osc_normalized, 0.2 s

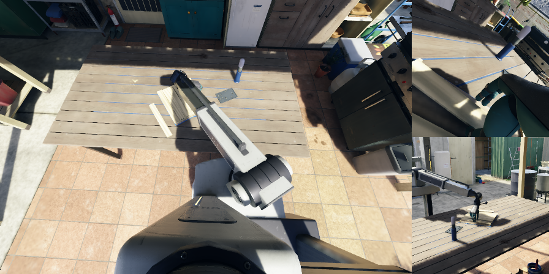R 709 276 35, 0 0 -100, 45 -89 0, 48, tips 15 16 122, 24 79 123, 7 79 123, -8 31 78, -18 32 70. Base. Camera 10 174 884, 36 1 -93, 3 -100 0

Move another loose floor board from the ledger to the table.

[0.004, -0.001, -0.012, 0.000, 0.000, 0.000, -0.04, 0.000, 0.000, 0.000, 0.000, 0.000, 0.000, 0.000, 0.000, 0.000, 0.000, 0.000, 0.000, 0.000, 0.000, 0.000, 0.000, 0.000, 0.000]
